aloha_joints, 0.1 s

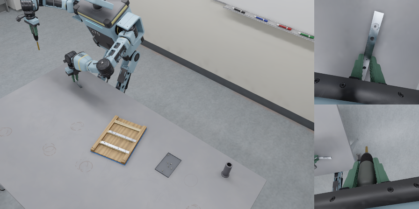R joints 119 67 -75 115 -81 106 49, 430 -344 1047, 0 0 -100, 1 -100 0, 31. L joints 95 14 -96 102 -112 84 -15, 397 1 774, 0 0 -100, -97 26 1, 15. Torso joints 414. Base. Camera 1434 1434 2212, -60 -39 -70, -60 80 7
[1.655, 0.247, -1.669, 1.775, -1.957, 1.470, -0.263, 0.14, 2.083, 1.173, -1.301, 2.007, -1.410, 1.854, 0.854, 0.28, 0.414, 0.000, 0.000, 0.000]

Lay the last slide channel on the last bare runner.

[1.670, 0.252, -1.656, 1.794, -1.941, 1.486, -0.256, 0.00, 2.084, 1.173, -1.300, 2.007, -1.408, 1.855, 0.856, 0.00, 0.414, 0.000, 0.000, 0.000]
